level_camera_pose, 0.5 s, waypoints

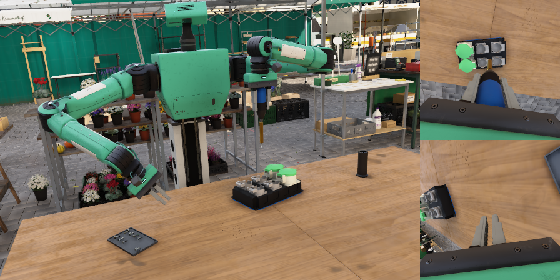R -194 506 1112, 59 79 15, -70 60 -39, 9. L 166 235 1248, -2 100 0, -95 -1 -32, 36. Base. Camera 600, -2 27 96, 100 7 0
R452626528559579515430560461009 L542559562498600500405499468036 B500500500

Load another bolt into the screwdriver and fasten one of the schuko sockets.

R439630521529595507406528517009 L567569570500600500405500468000
